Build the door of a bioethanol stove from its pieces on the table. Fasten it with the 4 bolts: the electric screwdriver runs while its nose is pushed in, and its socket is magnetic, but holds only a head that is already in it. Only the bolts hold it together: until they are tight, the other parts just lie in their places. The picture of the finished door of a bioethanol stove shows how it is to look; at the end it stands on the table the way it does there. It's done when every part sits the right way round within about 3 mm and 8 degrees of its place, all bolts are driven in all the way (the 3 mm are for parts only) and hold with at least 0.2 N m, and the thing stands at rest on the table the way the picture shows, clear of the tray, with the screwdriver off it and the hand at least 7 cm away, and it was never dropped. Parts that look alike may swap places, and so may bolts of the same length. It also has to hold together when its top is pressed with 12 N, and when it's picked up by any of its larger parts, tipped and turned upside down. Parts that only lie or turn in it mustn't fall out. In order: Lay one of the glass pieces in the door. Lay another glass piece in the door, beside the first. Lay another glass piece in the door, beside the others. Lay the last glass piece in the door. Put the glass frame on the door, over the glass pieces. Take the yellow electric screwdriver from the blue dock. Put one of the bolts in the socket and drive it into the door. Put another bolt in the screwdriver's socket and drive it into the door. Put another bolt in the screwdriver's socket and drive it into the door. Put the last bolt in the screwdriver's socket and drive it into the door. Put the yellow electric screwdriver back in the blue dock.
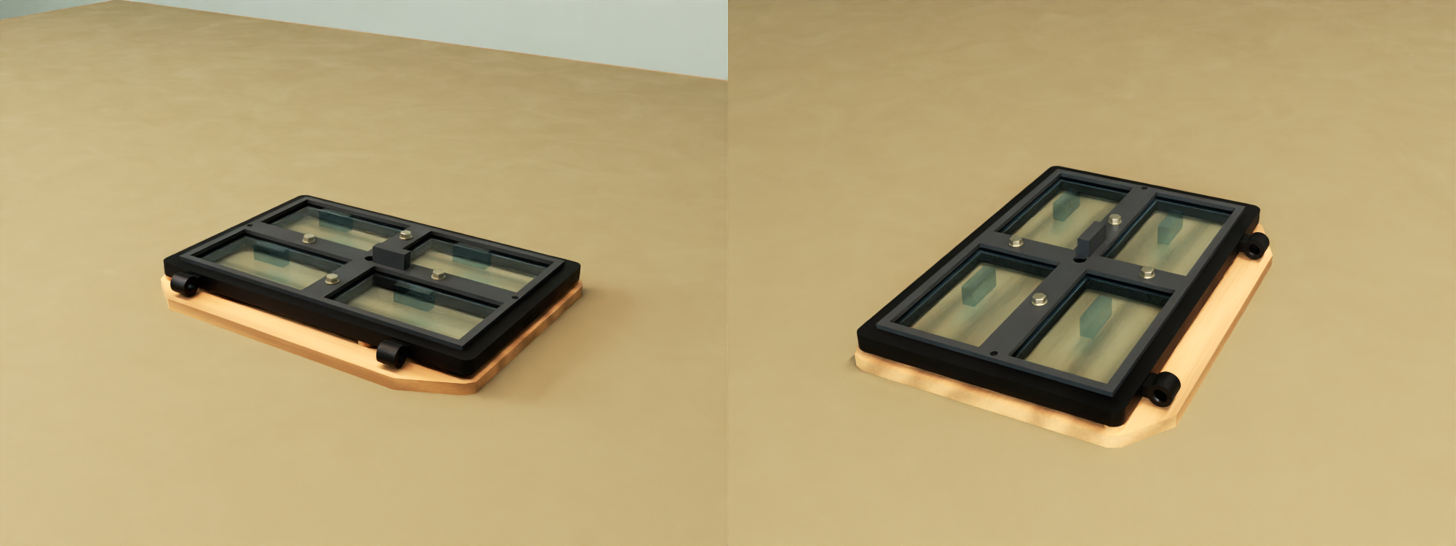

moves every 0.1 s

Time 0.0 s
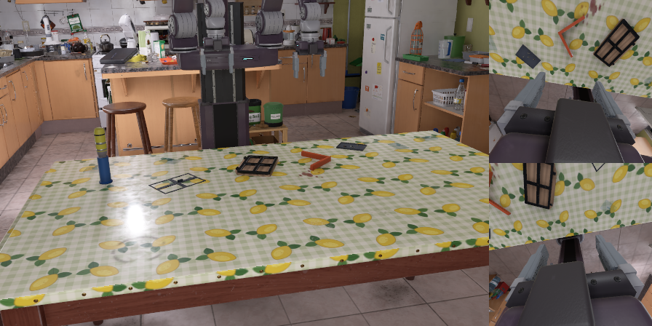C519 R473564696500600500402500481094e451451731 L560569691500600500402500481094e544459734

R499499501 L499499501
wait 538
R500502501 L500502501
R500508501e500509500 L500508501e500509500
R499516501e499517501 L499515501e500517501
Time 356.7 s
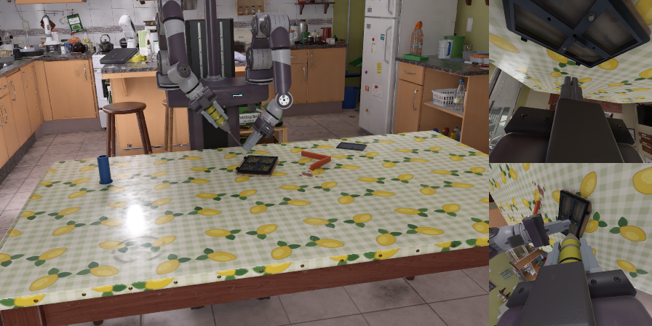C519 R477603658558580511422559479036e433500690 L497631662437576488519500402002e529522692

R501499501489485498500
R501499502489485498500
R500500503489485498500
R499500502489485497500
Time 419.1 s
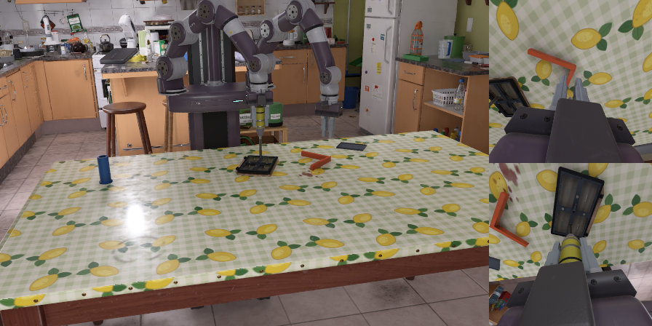C519 R512612676501600500402501481036e469507704 L578626680499600500587501450017e553510710

hold
hold
hold
hold
hold
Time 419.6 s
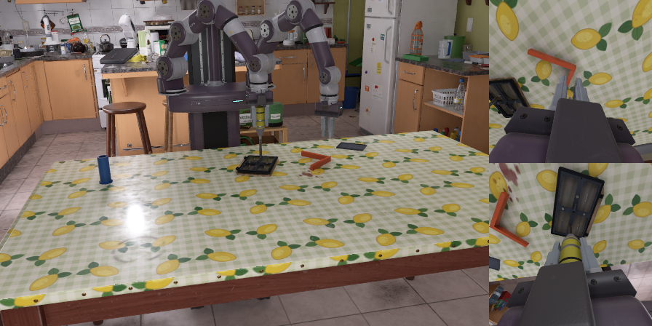C519 R512612676501600500402500481036e469507704 L578626681500600500587500450017e553510710

hold
hold
hold
hold
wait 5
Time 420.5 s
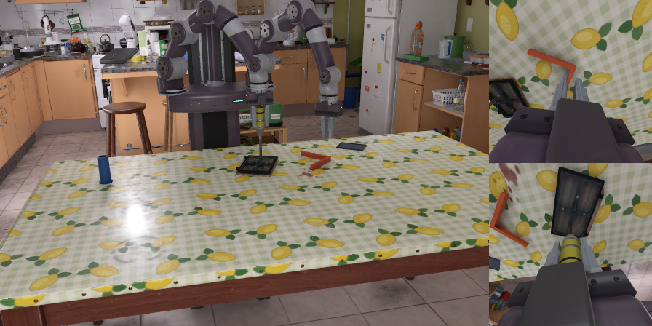C519 R512612676501600500402500481036e469507704 L578626681500600500587500450017e553510710

hold
hold
hold
hold
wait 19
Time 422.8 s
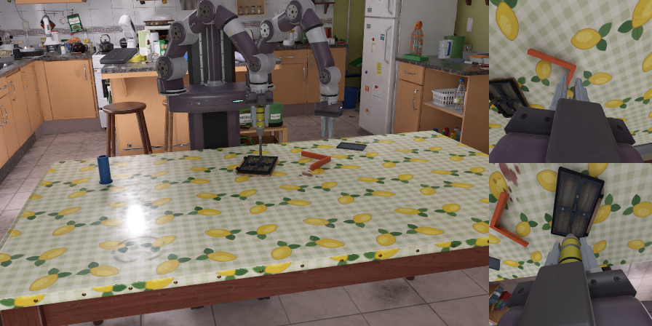C519 R512612676501600500402500481036e469507704 L578626681500600500587500450017e553510710

hold
hold
hold
hold
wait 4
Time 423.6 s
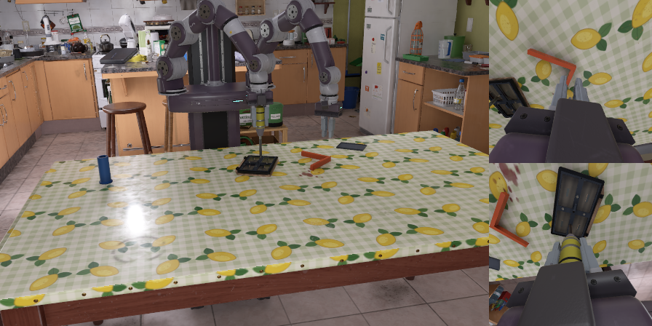C519 R512612676501600500402500481036e469507704 L578626681500600500587500450017e553510710

hold
hold
hold
hold
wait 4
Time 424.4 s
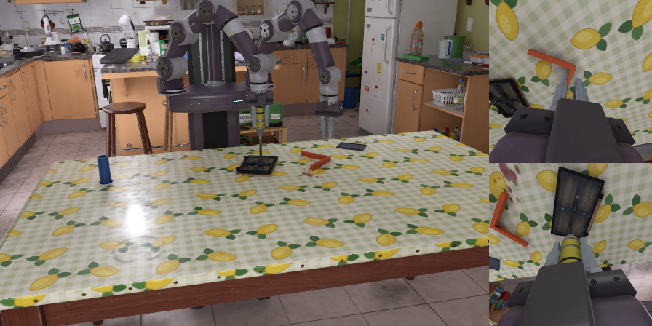C519 R512612676501600500402500481036e469507704 L578626681500600500587500450017e553510710

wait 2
R498499500
R498501500
R498502501
R499501501
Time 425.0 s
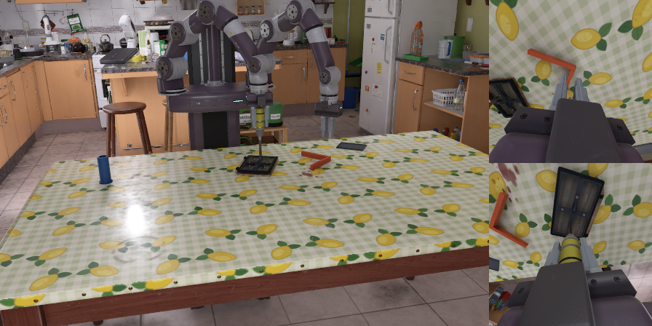C519 R512613676501600500402501481036e469508704 L578626681500600500587500450017e553510710

R499501501
hold
R499500501
R499500501
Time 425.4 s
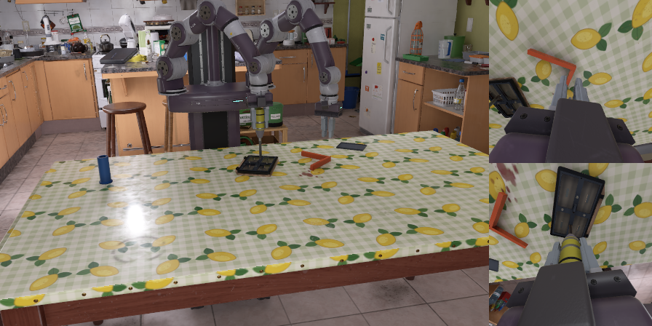C519 R512614676501600500402500481036e469508704 L578626681500600500587500450017e553510710

hold
hold
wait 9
R499499501
R499501501
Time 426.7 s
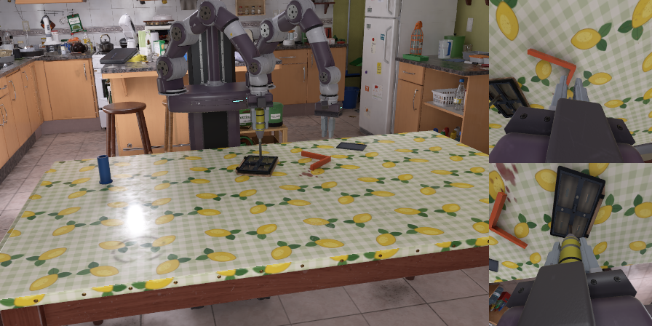C519 R512615676501600500402500481036e470508704 L578626681500600500587500450017e553510710

R499502501
R499502500
R499503501 L499499500
R498503501
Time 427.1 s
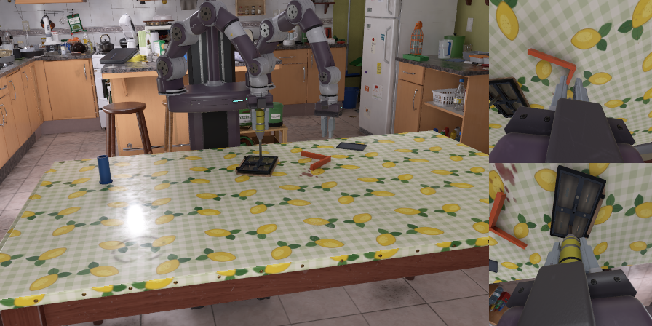C519 R512615676500600500402500481036e470509703 L577626680500600500587500450017e553510709

R498502501
hold
hold
R499502500
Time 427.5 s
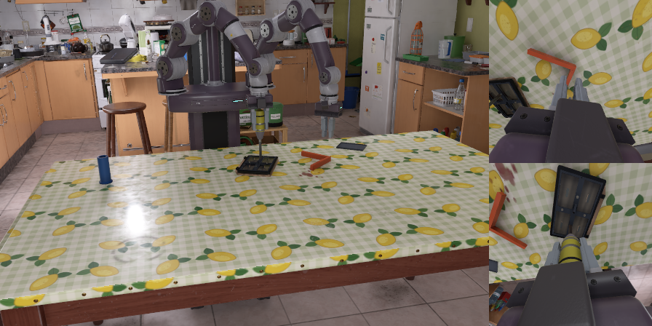C519 R512615676501600500402501481036e470509703 L578626680500600500587500450017e553510709

hold
R499502501
hold
R498502501
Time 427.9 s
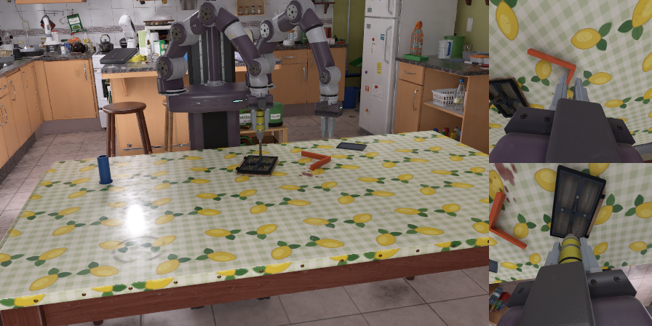C519 R512616676500600500402500481036e470509703 L577626680500600500587500450017e553510709

hold
hold
hold
R499502501
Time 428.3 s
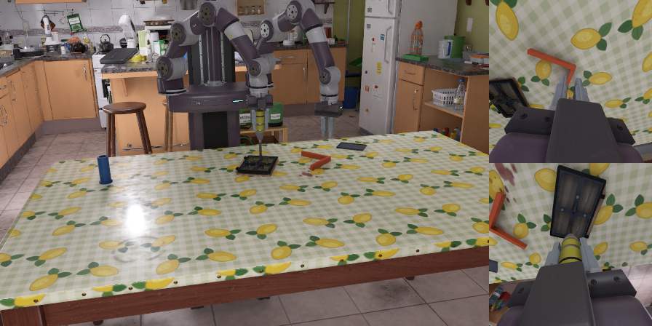C519 R512616676501600500402501481036e470509703 L578626680500600500587500450017e553510709

hold
hold
R498502501
hold
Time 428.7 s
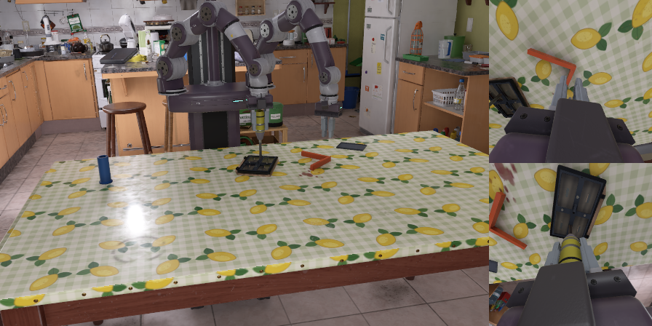C519 R512616676501600500402501481036e470509703 L577626680500600500587500450017e553510709

R498502500
R499502500
hold
R499502501
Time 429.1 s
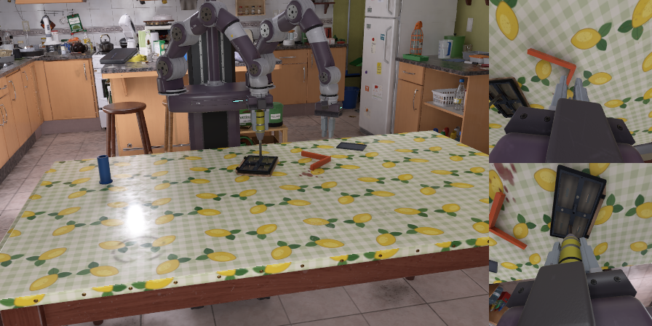C519 R512616676500600500402500481036e470510703 L578626680500600500587500450017e553510709

hold
R498502501
hold
hold
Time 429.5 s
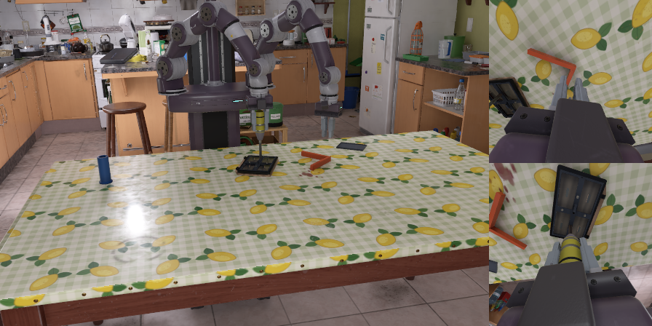C519 R512616676501600500402501481036e470510703 L577626680500600500587500450017e553510709

hold
hold
hold
R499502501
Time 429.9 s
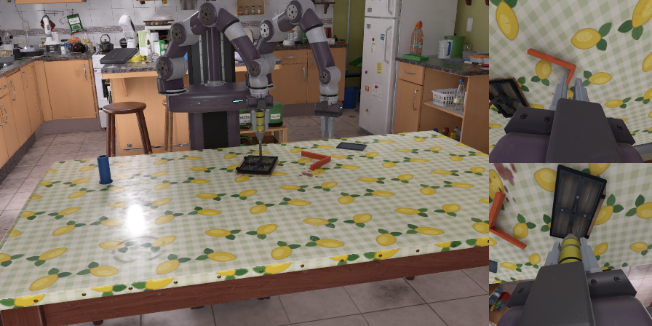C519 R512616676501600500402501480036e470510703 L578626680500600500587500450017e553510709

hold
hold
R498502500
hold
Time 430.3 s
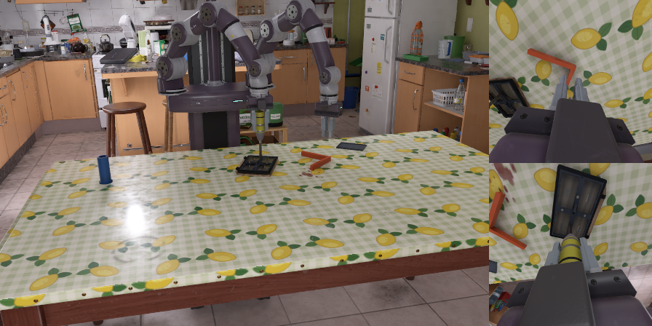C519 R512616676501600500402501481036e471510703 L577626680500600500587500450017e553510709

hold
R499502501499500500500
hold
hold
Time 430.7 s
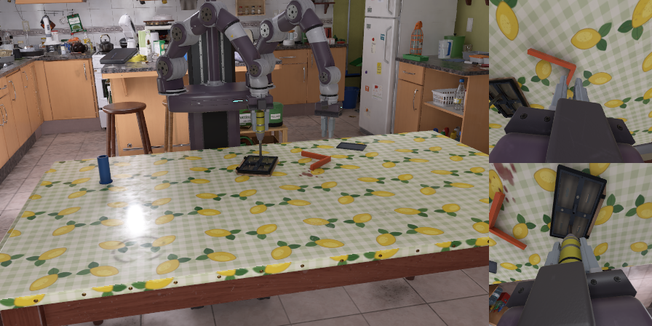C519 R512616676500600500402500481036e471510703 L578626680500600500587500450017e553510709

hold
hold
hold
Re499505501
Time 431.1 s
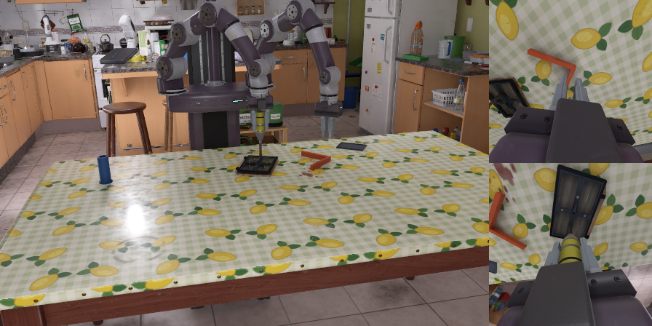C519 R512616676500600500402500481036e471510703 L578626680500600500587500450017e553510709

hold
hold
hold
hold
hold
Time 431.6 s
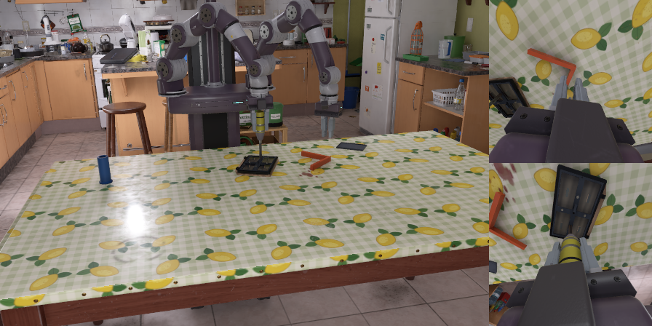C519 R512616676500600500402500481036e470511704 L577626680500600500587500450017e552510710

hold
hold
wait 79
R498498501
R498493501
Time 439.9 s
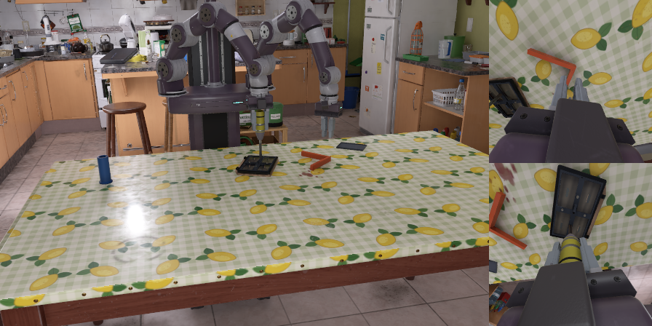C519 R512616676501600499402500481036e470510704 L578626680500600500587500450017e552510710

R496484499
R494472496
R483470489
R470475480
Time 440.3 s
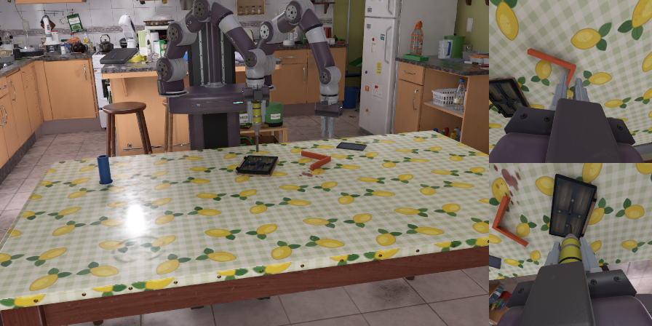C519 R507606672501600499402501481036e465505705 L578625680500600500587500450017e552510710

R460482475
R455488473
R453491474
R453492476
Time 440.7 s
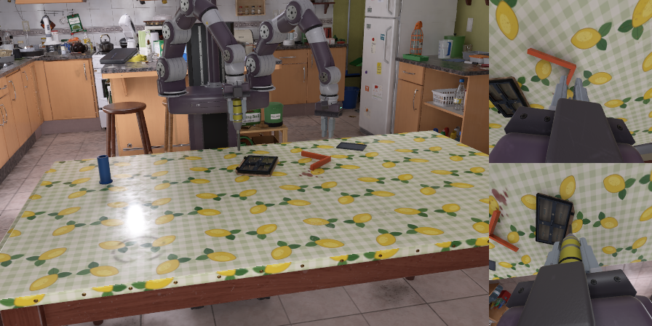C519 R489602661502600500402501481036e453500702 L577626680500600500587500450017e552510710

R452493477
R452493478
R451493480
R450493481
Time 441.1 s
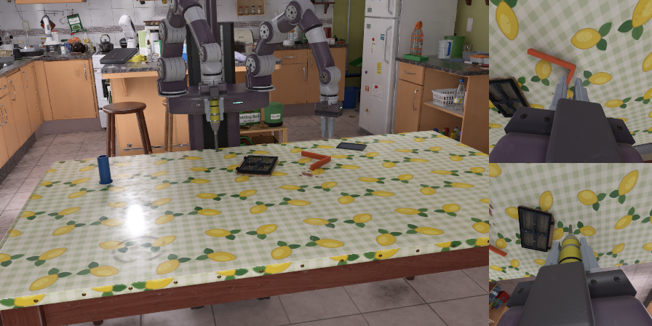C519 R468599651502600499402501481036e443498699 L578626680500600500587500450017e552510710

R449494482
R448494483
R448494485
R449494486
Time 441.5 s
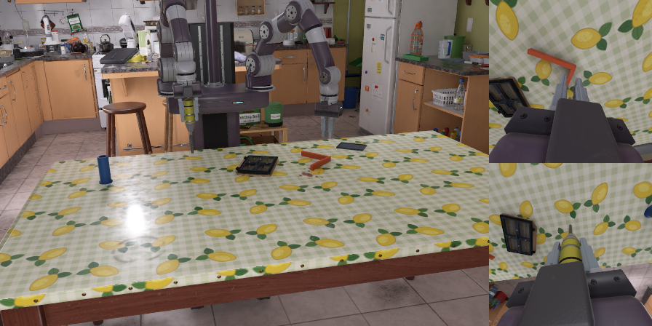C519 R447597644502600499402501481036e433496697 L577626680500600500587500450017e552510710

R449494487
R447493488
R447493491
R447493492
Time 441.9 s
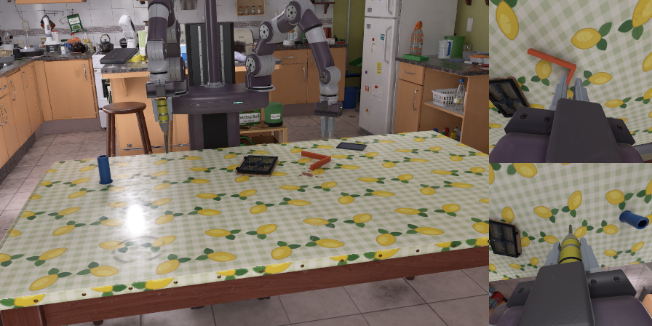C519 R425595639502600499402501481036e424496695 L577626680500600500587500450017e552510710

R447493493
R448493495
R448492497 L500499501
R446493498
